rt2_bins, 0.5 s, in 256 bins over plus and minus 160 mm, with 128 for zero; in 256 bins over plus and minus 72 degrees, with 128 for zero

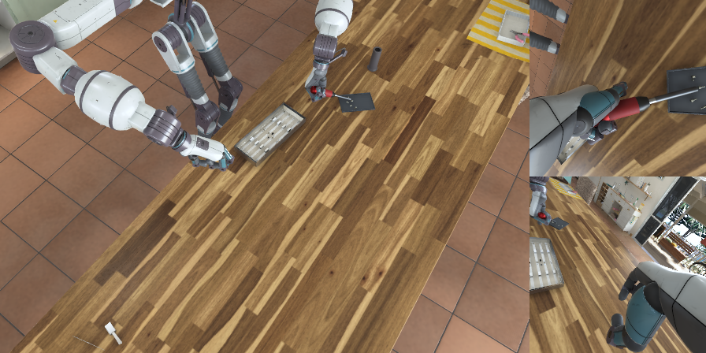R 558 -581 284, 0 0 -100, 86 51 0, 17, tips 25 32 133, 26 85 135, 9 55 93. L 646 4 78, 64 -46 -61, 70 3 71, 0, tips 84 -118 98, 31 -41 84, 7 -41 72. Base. Camera 1125 -1093 1469, -30 42 -86, 82 58 0

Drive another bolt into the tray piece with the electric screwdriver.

0 128 128 128 128 128 128 218 128 128 128 128 128 128 128 128 128 131 130 120 128 128 128 255 128 128 128 128 128 128 128 128 128 128 128 128
